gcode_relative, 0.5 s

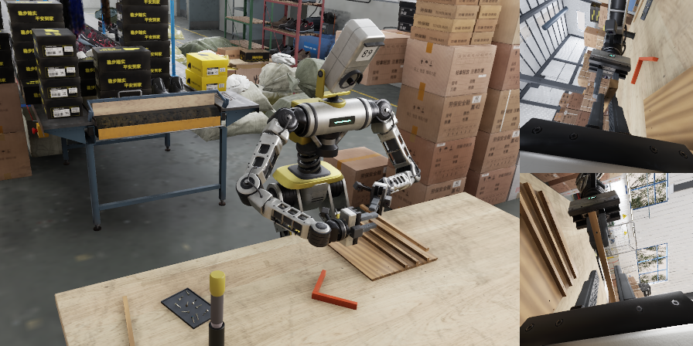R 465 -121 162, -1 100 0, 0 0 100, 28. L 412 -78 161, 61 -79 0, -1 0 -100, 10. Base. Camera 1479 -1127 897, -80 46 -39, 48 88 5

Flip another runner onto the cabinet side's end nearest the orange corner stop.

T1 G91 G1 X2.2 Y20.9 Z-0.9 A0.0 B0.0 C0.1 S27.5
T2 G91 G1 X0.0 Y0.0 Z0.0 A0.0 B0.0 C0.0 S0.0
